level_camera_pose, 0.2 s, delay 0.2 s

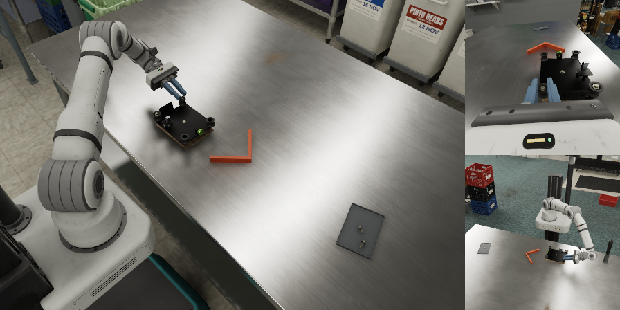R -190 852 1025, 69 35 -64, -68 0 -74, 18. Base. Camera 923, -1 75 66, 100 1 0
R452713506569535436432500426018 B500500500

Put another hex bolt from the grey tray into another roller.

R453709506567537436430502429014
